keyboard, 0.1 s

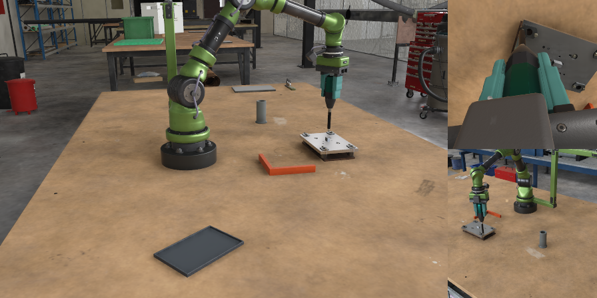R 345 272 1371, 1 100 3, 63 2 -78, 34. Camera 1199, -1 32 95, 100 2 0

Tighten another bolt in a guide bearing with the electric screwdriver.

> f1 x34
